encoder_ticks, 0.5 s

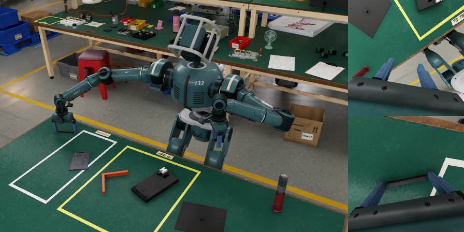R joints 80 72 -116 38 -62 66 118, 362 -710 15, 0 0 -100, -38 92 0, 110. L joints 86 67 -65 132 -77 107 17, 319 251 246, 0 0 -100, -77 -64 0, 60. Torso joints 349. Base. Camera 1548 721 1202, -74 -42 -53, -49 87 -1
2954,2871,727,2481,1342,2799,3392,110,3027,2805,1310,3550,1177,3264,2244,60,349,0,0,2048

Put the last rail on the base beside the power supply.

2954,2871,727,2482,1341,2799,3392,58,3027,2805,1310,3550,1177,3264,2244,60,349,0,0,2048
